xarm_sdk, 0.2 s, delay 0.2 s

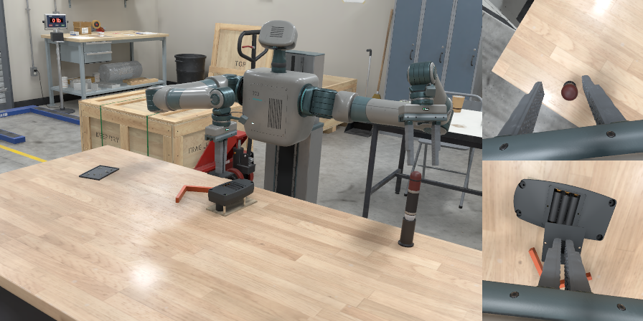R 543 81 129, 0 0 -100, 100 3 0, 7. L 431 741 276, 26 23 -94, 64 -77 -1, 63. Camera 1917 1129 730, -78 -54 -31, -58 81 3
right.set_servo_cartesian([542.9, 80.6, 128.8, -179.8, 0.1, 91.6])
right.set_gripper_position(45)
left.set_servo_cartesian([431.2, 741.5, 275.8, -179.6, -20.2, 39.8])
left.set_gripper_position(420)

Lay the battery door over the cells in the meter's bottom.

right.set_servo_cartesian([534.6, 133.7, 117.9, -179.9, 0.1, 86.0])
right.set_gripper_position(0)
left.set_servo_cartesian([431.2, 741.8, 275.5, -179.7, -20.2, 39.8])
